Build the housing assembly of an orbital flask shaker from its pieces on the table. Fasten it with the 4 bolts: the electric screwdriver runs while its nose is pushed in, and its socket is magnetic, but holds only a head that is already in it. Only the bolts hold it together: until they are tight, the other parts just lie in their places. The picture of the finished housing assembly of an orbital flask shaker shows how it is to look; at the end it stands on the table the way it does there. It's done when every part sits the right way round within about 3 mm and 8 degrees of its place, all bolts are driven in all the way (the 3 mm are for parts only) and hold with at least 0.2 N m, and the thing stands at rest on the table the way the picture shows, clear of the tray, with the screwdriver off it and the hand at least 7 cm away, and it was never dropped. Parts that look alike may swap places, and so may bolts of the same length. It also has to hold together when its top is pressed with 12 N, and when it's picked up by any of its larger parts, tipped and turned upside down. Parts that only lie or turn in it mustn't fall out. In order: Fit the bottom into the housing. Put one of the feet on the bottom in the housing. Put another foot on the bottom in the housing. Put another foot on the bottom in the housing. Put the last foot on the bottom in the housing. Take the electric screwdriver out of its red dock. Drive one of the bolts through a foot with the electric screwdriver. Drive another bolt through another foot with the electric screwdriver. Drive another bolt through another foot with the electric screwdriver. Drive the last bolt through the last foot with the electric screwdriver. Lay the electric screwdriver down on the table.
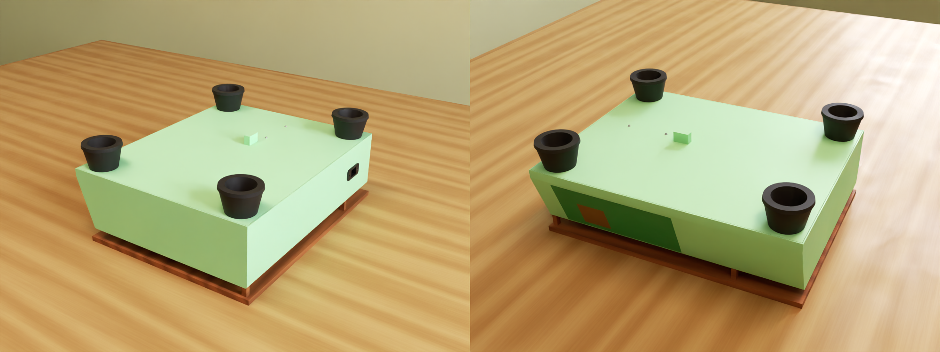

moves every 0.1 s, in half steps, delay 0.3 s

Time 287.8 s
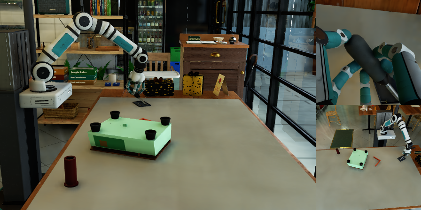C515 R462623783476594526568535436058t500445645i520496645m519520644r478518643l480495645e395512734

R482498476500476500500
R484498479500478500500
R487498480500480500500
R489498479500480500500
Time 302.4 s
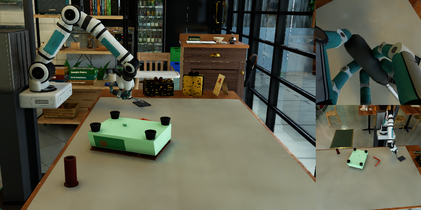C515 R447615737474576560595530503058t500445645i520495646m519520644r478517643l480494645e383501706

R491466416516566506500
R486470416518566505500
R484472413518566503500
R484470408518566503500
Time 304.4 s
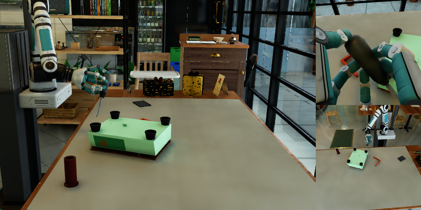C515 R439579632597523498479584451057t500445645i520495645m519520644r478517643l480494645e349492698

R496470405520532480500
R493472404519532478500
R492474406519530478500
R493478412519528478500
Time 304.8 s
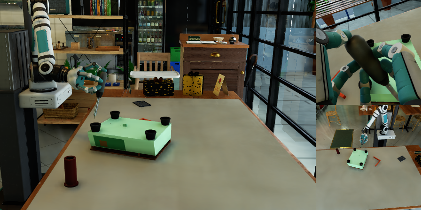C515 R438572607595511472481595474057t500446645i520495645m519520644r478517643l480494645e351494692

R498484423516524480500
R502498444510516486500
R503512467506510491500
R502524489
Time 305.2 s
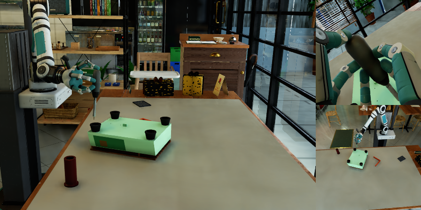C515 R436568589590503456492599490057t500446645i520495645m519520644r478517643l480494645e353496684

R502526499
R501516502
hold
hold
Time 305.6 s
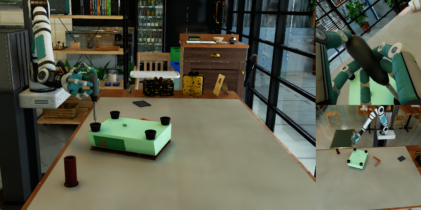C515 R436571582587500450497600495057t500446645i520495645m519520644r478517643l480494645e356498679

hold
hold
hold
hold
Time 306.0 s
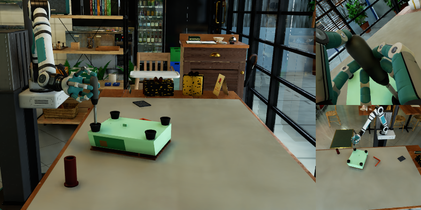C515 R437573582587500450497600495057t500446645i520495645m519520644r478517643l480494645e356499678

hold
hold
hold
hold
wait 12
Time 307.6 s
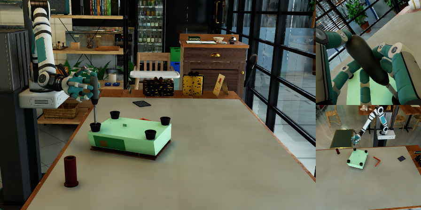C515 R437573582587500450497600495057t500446645i520495645m519520644r478517643l480494645e356499678

hold
hold
hold
hold
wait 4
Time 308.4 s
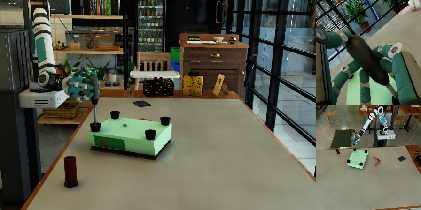C515 R437573582587500450497600495057t500446645i520495645m519520644r478517643l480494645e356499678

hold
hold
hold
hold
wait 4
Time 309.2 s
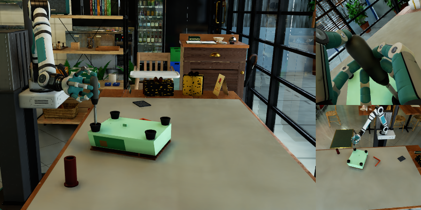C515 R437573582587500450497600495057t500446645i520495645m519520644r478517643l480494645e356499678

hold
hold
hold
hold
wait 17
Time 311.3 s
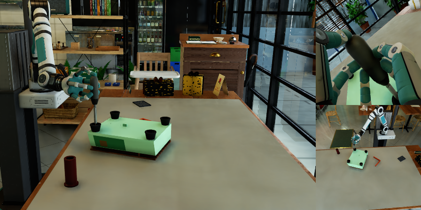C515 R437573582587500450497600495057t500446645i520495645m519520644r478517643l480494645e356499678

hold
hold
hold
hold
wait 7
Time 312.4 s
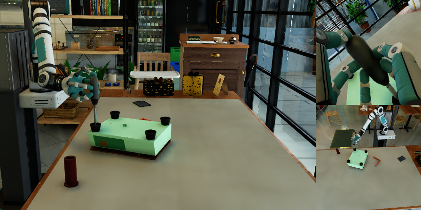C515 R437573582587500450497600495057t500446645i520495645m519520644r478517643l480494645e356499678

hold
hold
hold
hold
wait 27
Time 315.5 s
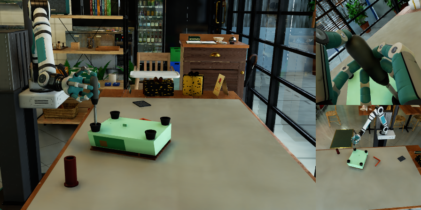C515 R437573582587500450497600495057t500446645i520495645m519520644r478517643l480494645e356499678

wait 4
R498498501
R497502499
R498506497
R499506498
R499506498
R498504501
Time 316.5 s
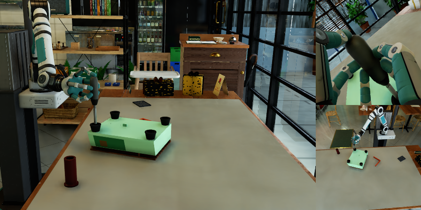C515 R436574581587500450497600495057t500446645i520495645m519520644r478517643l480494645e356499677

R498502501
R498502501
R498502501
R498502501
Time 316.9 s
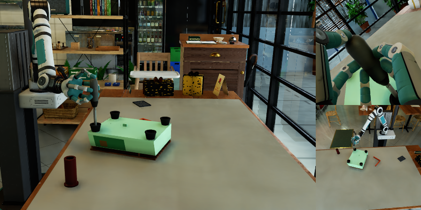C515 R436575581587500450497600495057t500446645i520495645m519520644r478517643l480494645e357500676

R497504502
R497504502
R500498500
R498498501
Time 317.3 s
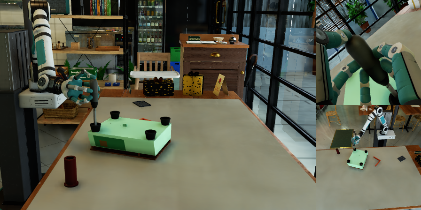C515 R436576581587500450497600494057t500445645i520495645m519520644r478517643l480494645e357500675

R498498501
hold
hold
hold
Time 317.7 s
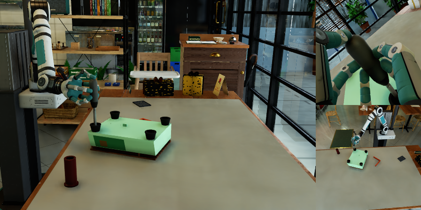C515 R436576581587500450497600495057t500446645i520495645m519520644r478517643l480494645e357500675

hold
hold
hold
hold
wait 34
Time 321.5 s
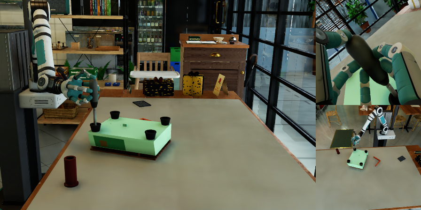C515 R436576581587500450497600495057t500446645i520495645m519520644r478517643l480494645e357500675

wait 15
R497494502
R498490504
R500490504
R503492505
R502498503
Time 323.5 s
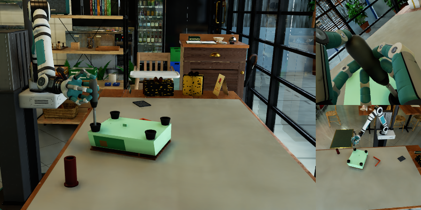C515 R436575581587500450497600495057t500446645i520495645m519520644r478517643l480494645e356500676

R499502503
R499502503
R499502503
R499504503
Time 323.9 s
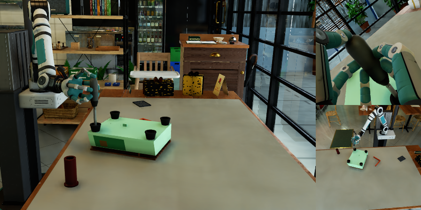C515 R436575582587500450497600495057t500446645i520495645m519520644r478517643l480494645e356500676

R498504501
R497502502
R497500502
R497500502
